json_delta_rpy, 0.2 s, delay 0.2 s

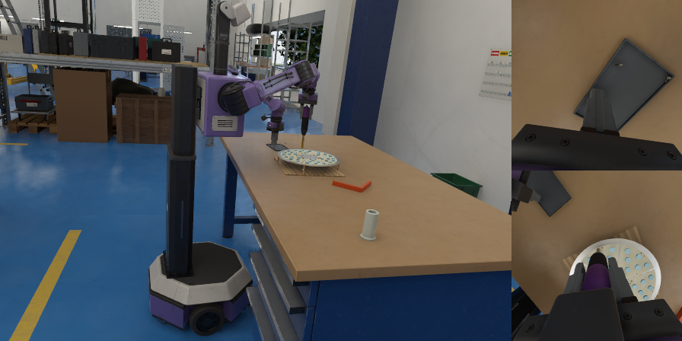R 528 95 231, 8 17 -98, 92 -39 1, 36. L 454 321 34, 0 0 -100, 90 43 0, 0. Base. Camera -311 -1701 523, 30 91 -29, 95 -29 8

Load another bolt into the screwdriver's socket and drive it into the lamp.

{"right": {"position": {"x": -0.5, "y": 0.6, "z": -0.5}, "grip": 0.00}, "left": {"position": {"x": -0.5, "y": 0.6, "z": -4.5}}}
